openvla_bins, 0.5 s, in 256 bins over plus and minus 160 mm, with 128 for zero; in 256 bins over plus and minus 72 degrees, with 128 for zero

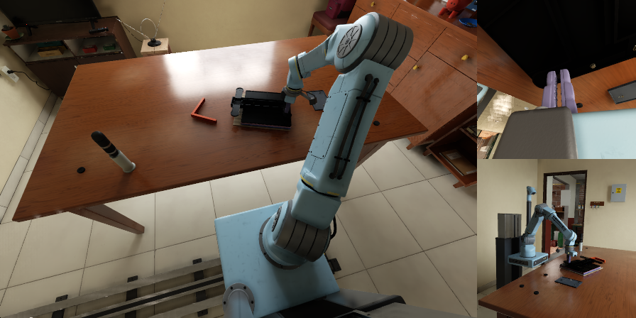R 220 -225 808, -1 56 83, 35 -77 53, 6. Base. Camera 628, 0 -54 -84

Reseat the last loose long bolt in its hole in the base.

128 129 127 128 115 108 0 128 128 128
